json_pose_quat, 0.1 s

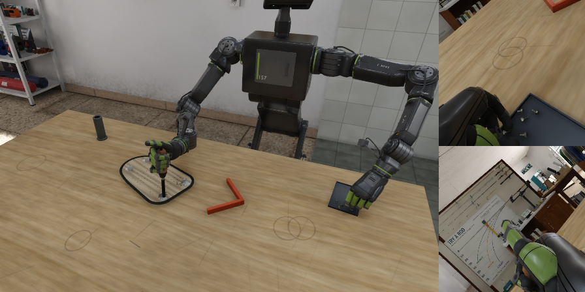R 718 -172 197, 80 59 3, 58 -79 18, 0, tips 66 95 80, 21 33 68, 6 29 60, -11 27 60, -29 44 74. L 464 382 16, -8 -13 -99, -87 50 0, 3, tips 18 -34 107, 18 -60 108, 6 -43 74, -10 -40 66, -21 -39 59. Base. Camera 1330 255 728, -78 -32 -54, -38 93 0
{"right": {"position": [0.718, -0.172, 0.197], "rotation": [0.162, -0.641, -0.276, -0.698], "gripper": 0.000, "thumb": [0.066, 0.095, 0.080], "index": [0.021, 0.033, 0.068], "middle": [0.006, 0.029, 0.060], "ring": [-0.011, 0.027, 0.060], "little": [-0.029, 0.044, 0.074]}, "left": {"position": [0.464, 0.382, 0.016], "rotation": [0.065, 0.499, -0.863, 0.037], "gripper": 0.003, "thumb": [0.018, -0.034, 0.107], "index": [0.018, -0.060, 0.108], "middle": [0.006, -0.043, 0.074], "ring": [-0.010, -0.040, 0.066], "little": [-0.021, -0.039, 0.059]}, "base": [0.000, 0.000, 0.000]}

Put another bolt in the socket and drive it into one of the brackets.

{"right": {"position": [0.719, -0.172, 0.197], "rotation": [0.162, -0.643, -0.277, -0.696], "thumb": [0.064, 0.095, 0.081], "index": [0.021, 0.034, 0.064], "middle": [0.005, 0.032, 0.058], "ring": [-0.011, 0.029, 0.056], "little": [-0.029, 0.044, 0.072]}, "left": {"gripper": 0.002, "middle": [0.006, -0.044, 0.074], "ring": [-0.010, -0.041, 0.065]}}
